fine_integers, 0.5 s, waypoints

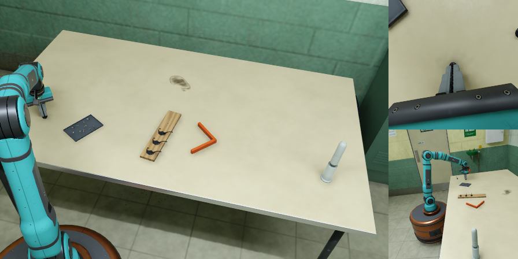R 442 484 28, -1 -1 -100, -91 41 0, 4. Base. Camera -185 -754 1199, 59 39 -71, 59 -80 5
44232,48397,2850,16971,-26329,32,355,0,0,0

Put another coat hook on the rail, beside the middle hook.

45007,47292,5221,16250,-26853,-25,519,0,0,0
